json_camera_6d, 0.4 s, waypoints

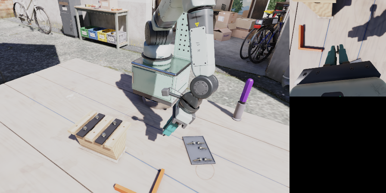R 85 126 694, -45 72 53, 16 -52 84, 14. Camera 596, 2 -85 -53
{"arm": {"position": [0.085, 0.126, 0.694], "rotation": [-0.879, -0.461, -0.123, 0.156, -0.521, 0.839], "gripper": 0.014}}

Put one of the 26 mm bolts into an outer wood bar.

{"arm": {"position": [-0.006, 0.089, 0.676], "rotation": [-0.953, -0.213, 0.216, 0.297, -0.507, 0.809], "gripper": 0.000}}
